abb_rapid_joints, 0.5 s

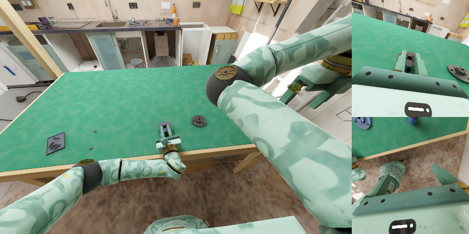R joints 98 -23 65 114 21 147 27, 395 -413 306, 0 0 -100, 0 -100 0, 110. L joints 55 6 -100 83 -1 -116 -34, 537 8 61, 99 14 -5, 14 -99 0, 22. Torso joints 280. Base. Camera 169 -9 553, 67 -7 -74, -11 -99 0
T_ROB_R: MoveAbsJ [98.0,-22.6,65.3,114.5,21.4,147.5,26.9], vmax, fine, tool0;
T_ROB_R: g_MoveTo 110.0;
T_ROB_L: MoveAbsJ [55.1,6.4,-100.3,83.1,-1.1,-116.3,-34.0], vmax, fine, tool0;
T_ROB_L: g_MoveTo 21.9;
Set_torso [279.9];
Set_base [0.0,0.0,0.0];

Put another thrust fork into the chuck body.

T_ROB_L: MoveAbsJ [48.3,10.8,-78.9,91.9,10.3,-126.1,-35.3], vmax, fine, tool0;
T_ROB_L: g_MoveTo 35.9;
Set_base [0.1,-0.1,0.0];
